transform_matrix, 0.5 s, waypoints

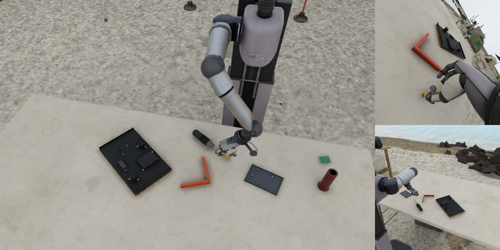R 471 -70 61, 0 0 -100, 17 -98 0, 14, tips 14 21 91, 14 57 92, 5 37 62, -9 34 56. Base. Camera 1225 -71 1125, -64 -14 -76, -21 98 -1
matrix: 0.985 0.174 -0.001 0.471 0.174 -0.985 0.001 -0.070 -0.001 -0.001 -1.000 0.061; gripper: 0.014; thumb: 0.014 0.021 0.091; index: 0.014 0.057 0.092; middle: 0.005 0.037 0.062; ring: -0.009 0.034 0.056
base: 0.000 0.000 0.000

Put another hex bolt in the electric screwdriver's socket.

matrix: 0.844 -0.536 -0.007 0.477 -0.536 -0.844 0.004 -0.044 -0.008 0.000 -1.000 0.058; gripper: 0.004; thumb: 0.015 0.027 0.088; index: 0.017 0.043 0.088; middle: 0.005 0.037 0.061; ring: -0.009 0.034 0.055
